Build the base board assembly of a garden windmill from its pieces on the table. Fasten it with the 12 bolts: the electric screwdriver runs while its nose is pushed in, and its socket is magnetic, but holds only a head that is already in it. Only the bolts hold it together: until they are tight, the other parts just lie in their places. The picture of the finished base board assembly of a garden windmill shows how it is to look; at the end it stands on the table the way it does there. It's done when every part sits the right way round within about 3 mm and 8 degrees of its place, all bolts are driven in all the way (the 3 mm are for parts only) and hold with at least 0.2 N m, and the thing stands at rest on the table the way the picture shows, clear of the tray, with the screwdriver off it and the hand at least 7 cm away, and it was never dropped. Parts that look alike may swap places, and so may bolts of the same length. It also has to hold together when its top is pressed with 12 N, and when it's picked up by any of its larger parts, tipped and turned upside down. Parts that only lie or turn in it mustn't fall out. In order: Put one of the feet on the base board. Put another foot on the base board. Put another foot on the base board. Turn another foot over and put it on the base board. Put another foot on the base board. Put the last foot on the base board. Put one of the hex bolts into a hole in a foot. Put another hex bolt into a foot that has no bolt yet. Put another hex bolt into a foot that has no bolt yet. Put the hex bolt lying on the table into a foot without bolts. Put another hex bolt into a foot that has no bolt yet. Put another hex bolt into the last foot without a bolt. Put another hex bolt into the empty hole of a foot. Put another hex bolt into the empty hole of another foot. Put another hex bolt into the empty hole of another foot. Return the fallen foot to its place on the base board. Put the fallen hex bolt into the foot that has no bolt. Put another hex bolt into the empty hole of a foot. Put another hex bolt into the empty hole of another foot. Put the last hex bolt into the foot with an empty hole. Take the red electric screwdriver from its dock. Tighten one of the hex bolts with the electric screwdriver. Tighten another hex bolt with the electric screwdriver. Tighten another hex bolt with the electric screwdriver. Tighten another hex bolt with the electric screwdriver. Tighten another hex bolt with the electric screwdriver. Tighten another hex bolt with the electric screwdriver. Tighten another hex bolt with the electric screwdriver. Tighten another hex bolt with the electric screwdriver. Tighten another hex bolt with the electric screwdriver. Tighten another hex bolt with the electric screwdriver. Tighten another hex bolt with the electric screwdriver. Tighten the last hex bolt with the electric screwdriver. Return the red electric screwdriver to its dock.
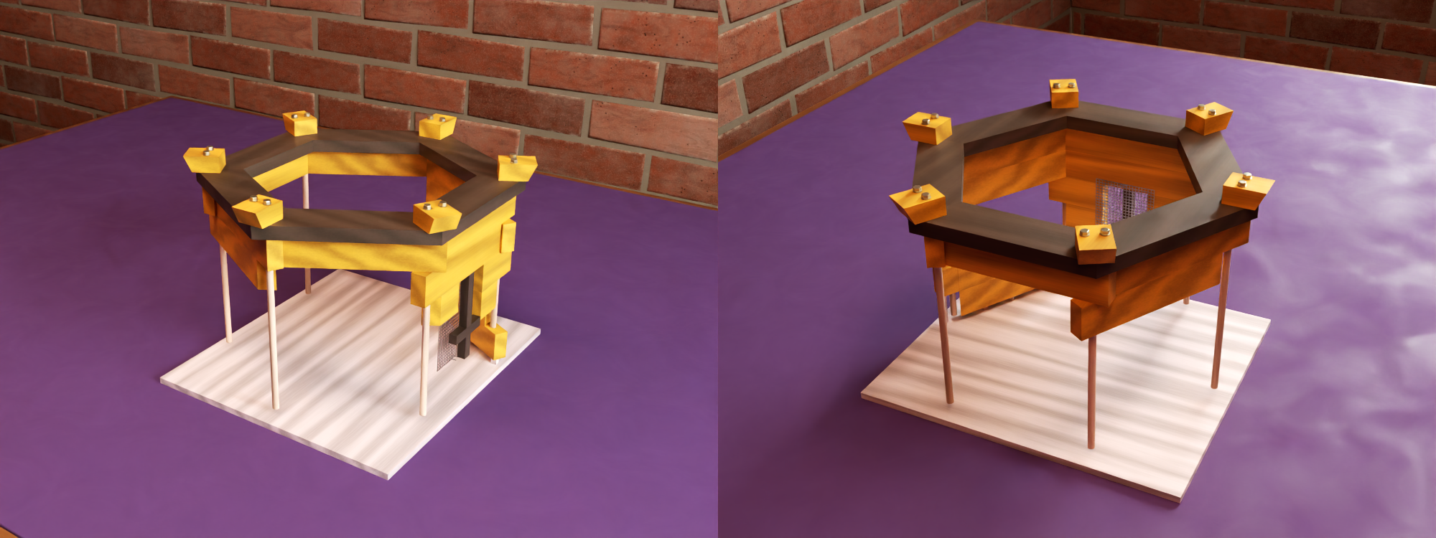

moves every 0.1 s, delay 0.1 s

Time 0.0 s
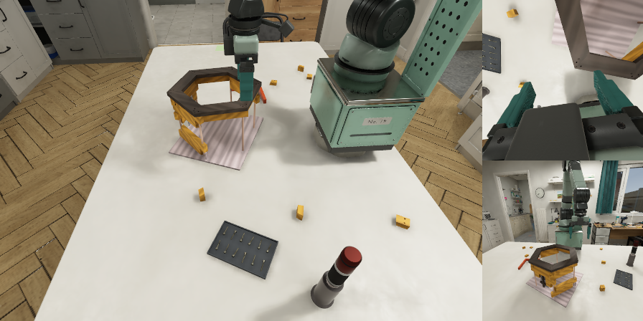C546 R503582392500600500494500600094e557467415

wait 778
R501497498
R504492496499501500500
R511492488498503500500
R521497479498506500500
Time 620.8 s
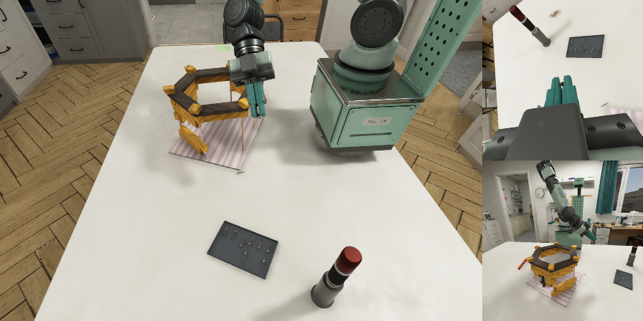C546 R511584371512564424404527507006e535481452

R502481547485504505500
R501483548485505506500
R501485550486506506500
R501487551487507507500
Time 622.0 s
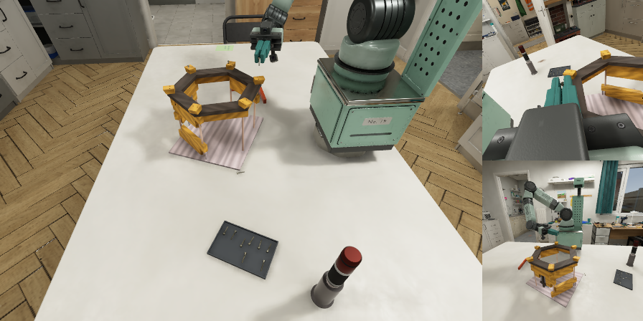C546 R514580430473514405404506528006e570503503

R500518502
R500511501
hold
hold
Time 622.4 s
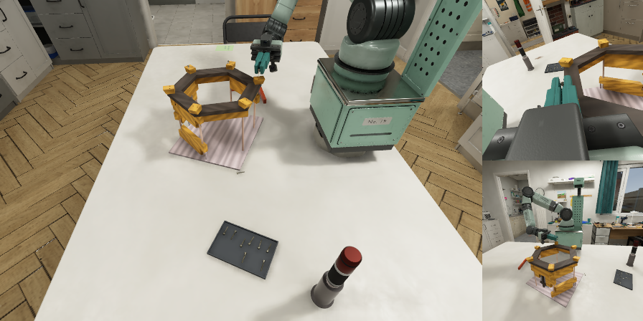C546 R514589431472514405404505529006e568511507

hold
hold
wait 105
R499501499
R499502499
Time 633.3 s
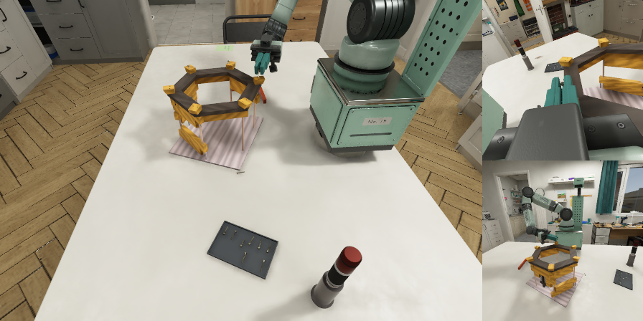C546 R514589431472515405404505529006e568511507

R500502499
R500502499
R500502500
hold
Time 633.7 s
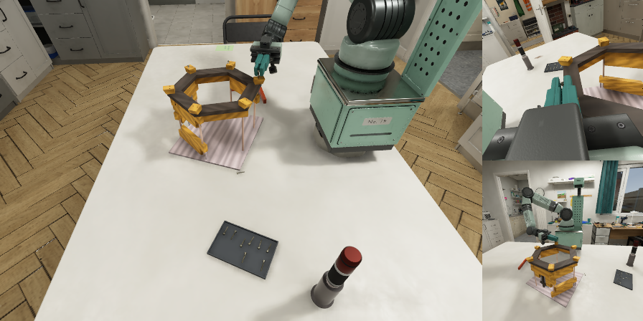C546 R514590431472515405404505529006e568512507

R500501500
hold
R500501500
R500502500
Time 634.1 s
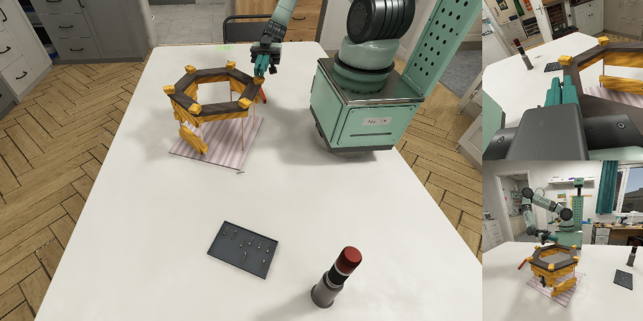C546 R514590431472515405404505529006e568512508

hold
R500500500
hold
hold
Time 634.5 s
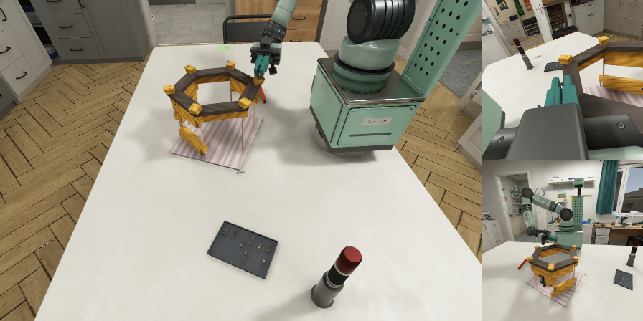C546 R514590431472515405404505529006e568513508

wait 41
R501500500
hold
R500501500
hold
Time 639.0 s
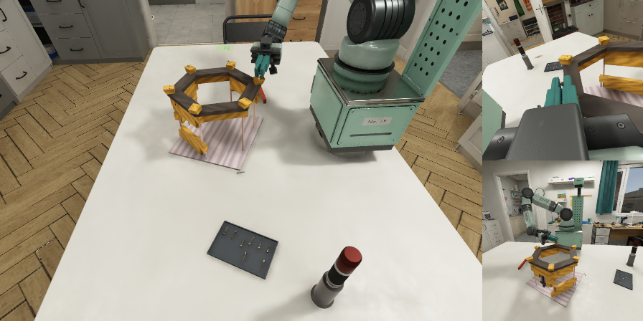C546 R514590431472515405404505529006e568513508

hold
R500501499
hold
R500502500
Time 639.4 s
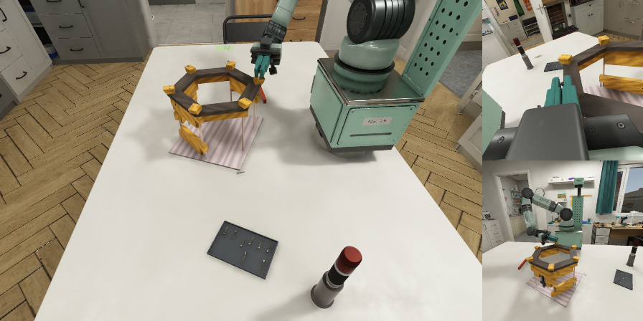C546 R514591431472515405404505529006e567513508

R500503500
hold
R500501500
hold
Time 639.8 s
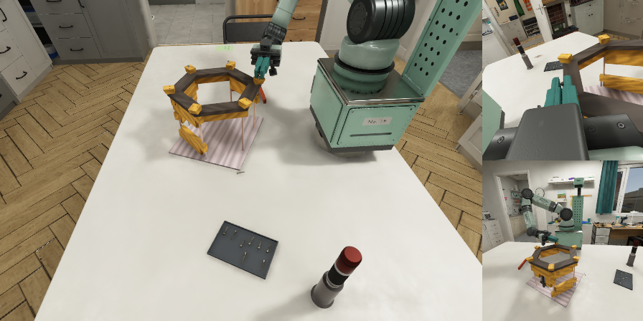C546 R514592430472515405404505529006e567514508

hold
hold
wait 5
R500500500500500500514
R500500500500500500504
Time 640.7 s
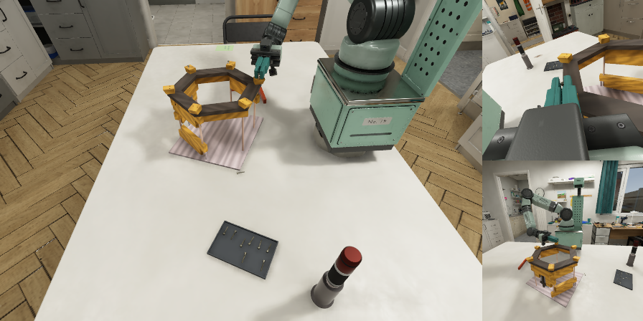C546 R514592430472515405404505529006e567514508

hold
hold
hold
hold
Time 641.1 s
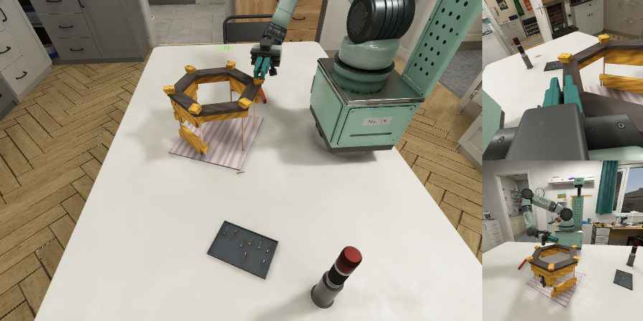C546 R514592430472515405404505529010e567514508

hold
hold
hold
hold
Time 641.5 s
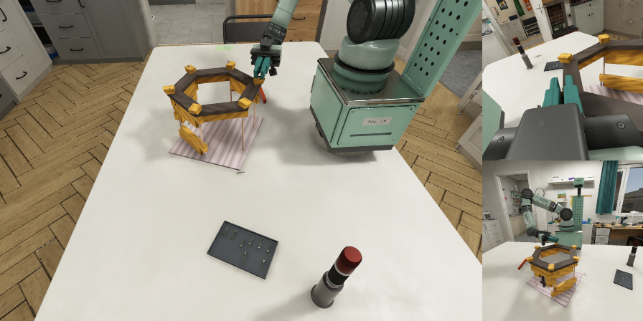C546 R514592430472515405404505529010e567514508

hold
hold
hold
hold
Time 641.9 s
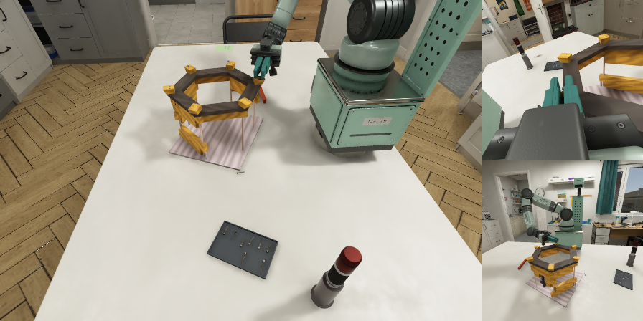C546 R514592430472515405404505529010e567514508

hold
hold
hold
hold
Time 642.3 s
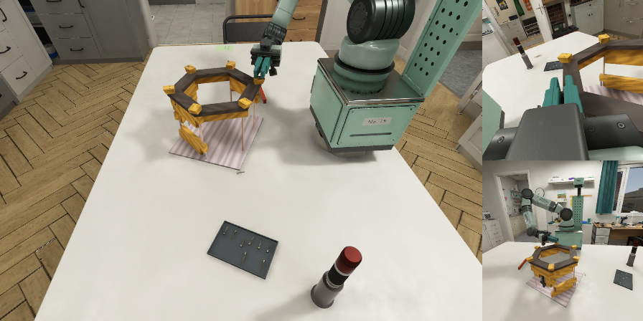C546 R514592430472515405404505529010e567514508

hold
hold
hold
hold
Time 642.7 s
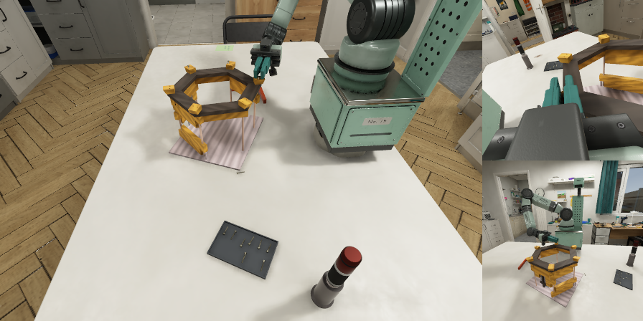C546 R514592430472515405404505529010e567514508

hold
hold
hold
hold
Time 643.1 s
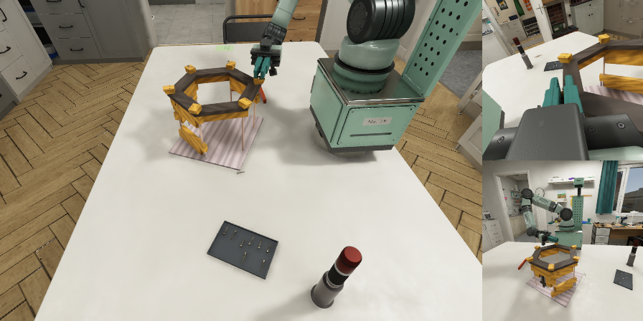C546 R514592430472515405404505529010e567514508

hold
hold
hold
hold
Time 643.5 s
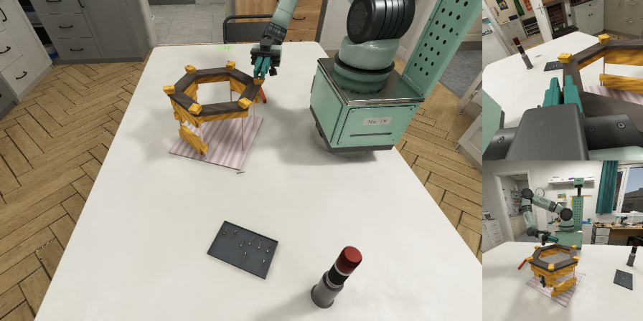C546 R514592430472515405404505529010e567514508

hold
hold
hold
hold
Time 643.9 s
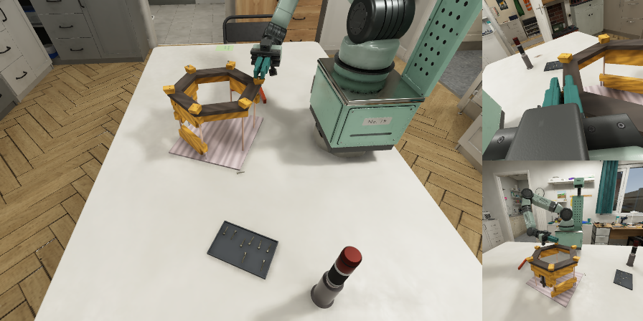C546 R514592430472515405404505529010e567514508

hold
hold
hold
hold
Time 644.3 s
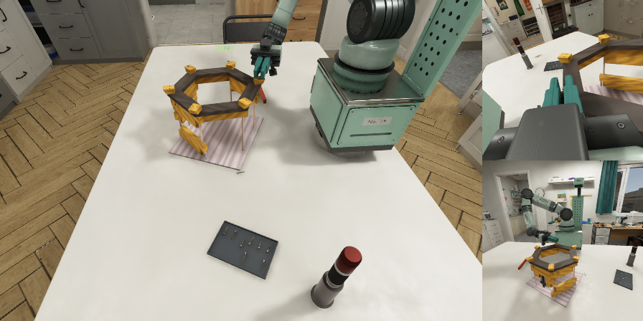C546 R514592430472515405404505529010e567514508

hold
hold
hold
hold
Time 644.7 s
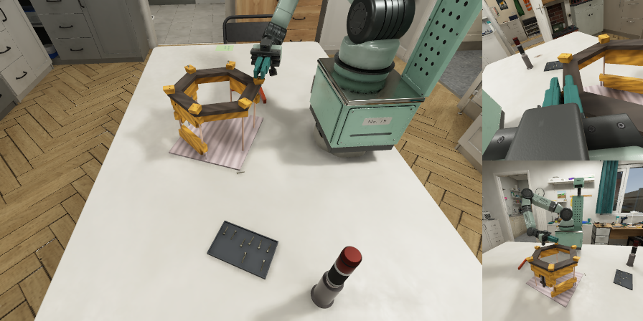C546 R514592430472515405404505529010e567514508

hold
hold
hold
hold
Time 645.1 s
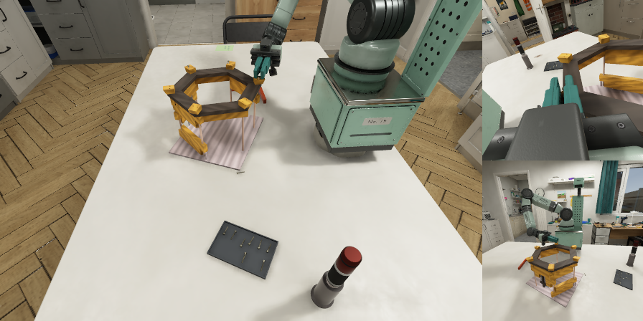C546 R514592430472515405404505529010e567514508

hold
hold
hold
hold
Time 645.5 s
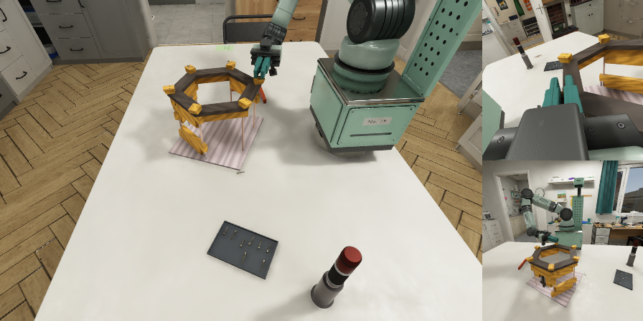C546 R514592430472515405404505529010e567514508

hold
hold
hold
hold
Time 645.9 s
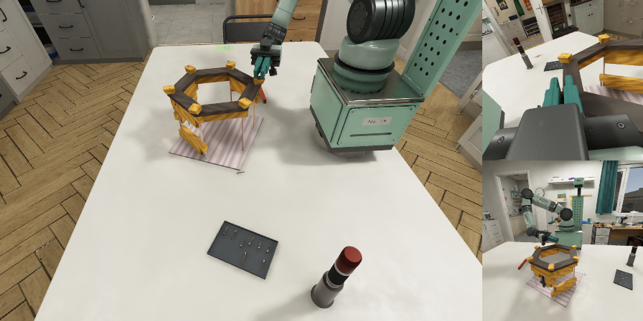C546 R514592430472515405404505529010e567514508

hold
hold
hold
hold
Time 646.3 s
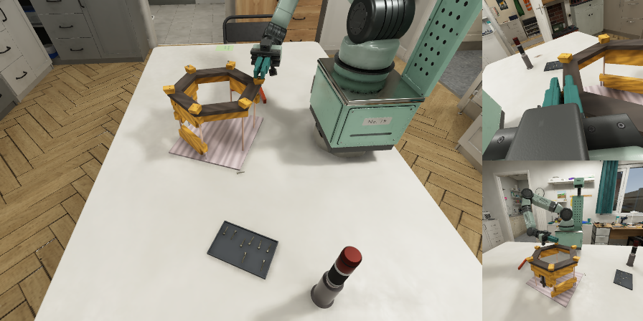C546 R514592430472515405404505529010e567514508

hold
hold
hold
hold
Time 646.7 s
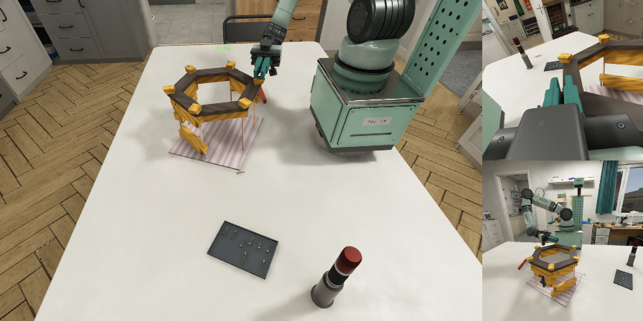C546 R514592430472515405404505529010e567514508

hold
hold
hold
hold
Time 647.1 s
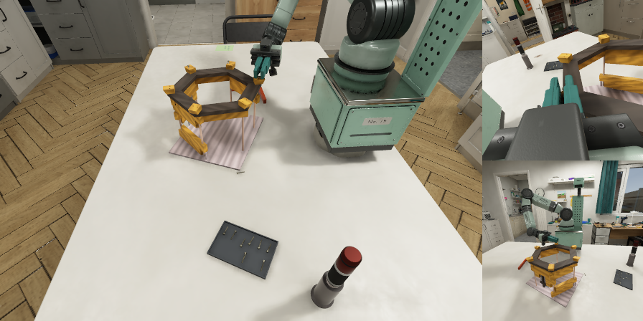C546 R514592430472515405404505529010e567514508

hold
hold
hold
hold
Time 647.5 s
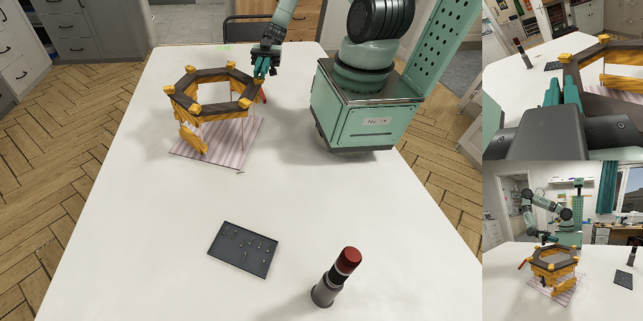C546 R514592430472515405404505529010e567514508

hold
hold
hold
hold
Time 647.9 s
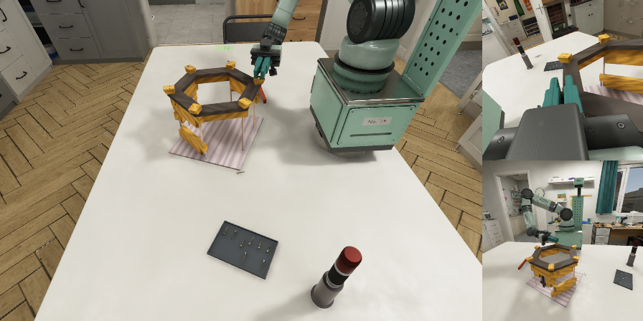C546 R514592430472515405404505529010e567514508

hold
hold
hold
hold
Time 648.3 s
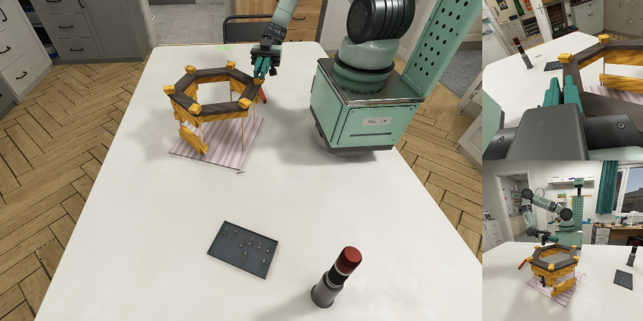C546 R514592430472515405404505529010e567514508

hold
hold
hold
hold
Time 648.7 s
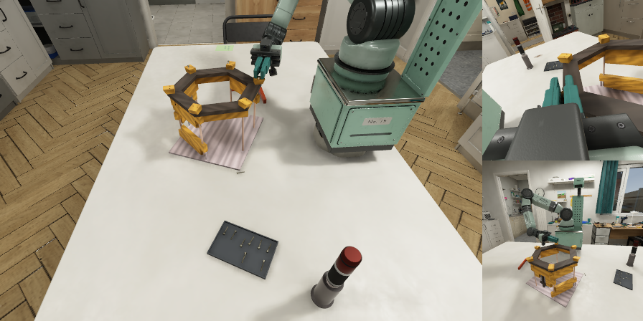C546 R514592430472515405404505529010e567514508

hold
hold
hold
hold
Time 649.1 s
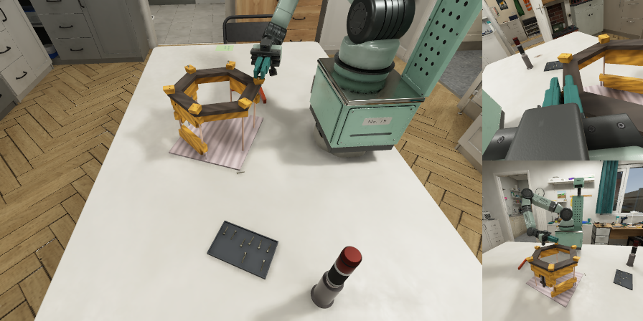C546 R514592430472515405404505529010e567514508

hold
hold
hold
hold
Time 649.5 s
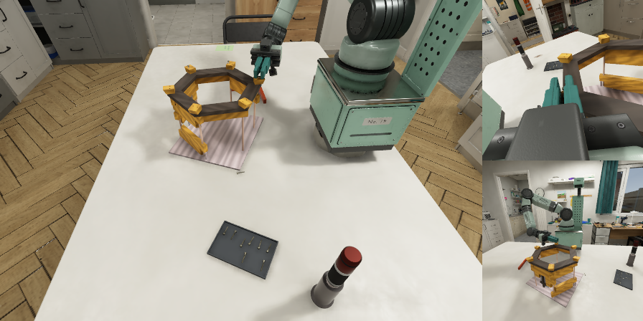C546 R514592430472515405404505529010e567514508

hold
hold
hold
hold
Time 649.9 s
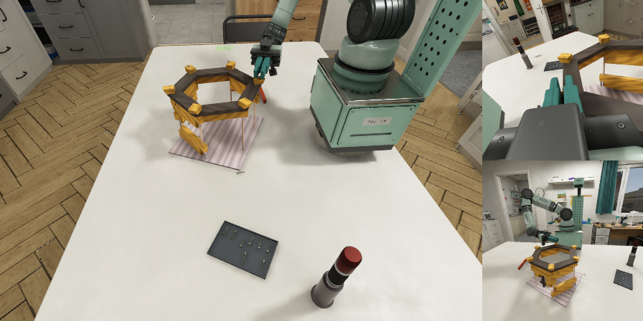C546 R514592430472515405404505529010e567514508

hold
hold
hold
hold
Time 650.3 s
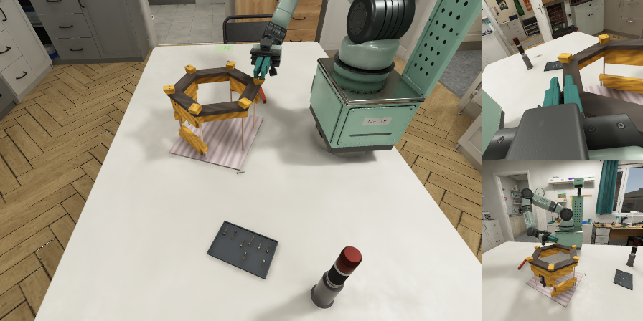C546 R514592430472515405404505529010e567514508

hold
hold
hold
hold
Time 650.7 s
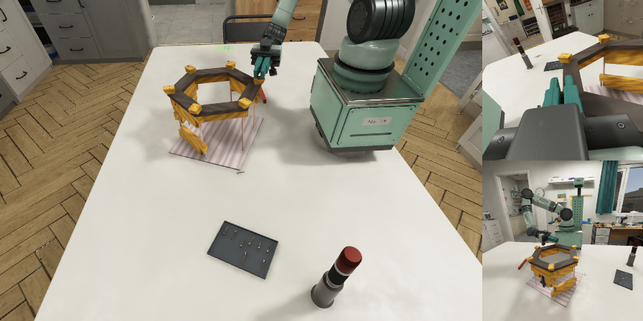C546 R514592430472515405404505529010e567514508

hold
hold
hold
hold
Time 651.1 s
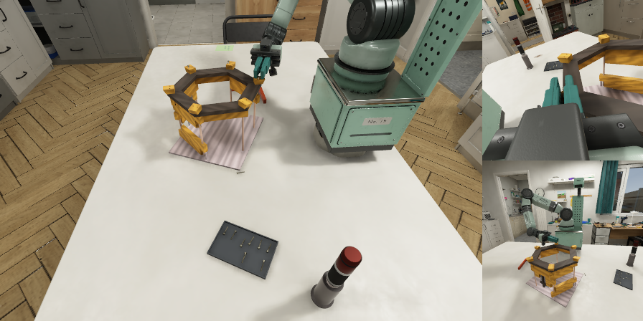C546 R514592430472515405404505529010e567514508

hold
hold
hold
hold
